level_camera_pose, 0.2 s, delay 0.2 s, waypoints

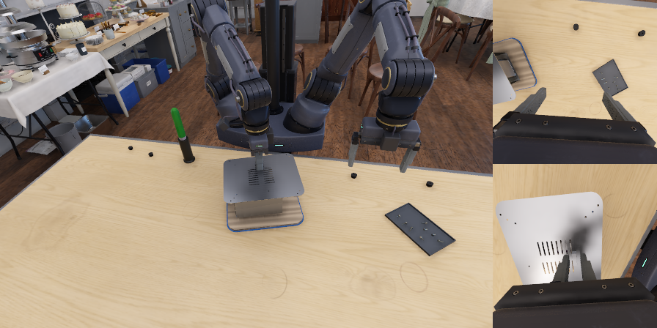R -5 512 580, 0 100 -1, -7 1 100, 20. L 291 452 480, -1 100 0, 97 1 -26, 110. Camera 657, -6 66 75, 100 8 0
R499628395500600499493501600020 L573613370499600500597501474110

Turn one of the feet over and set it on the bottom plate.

R489618397500600499474501597020 L575625382500600500596501474070
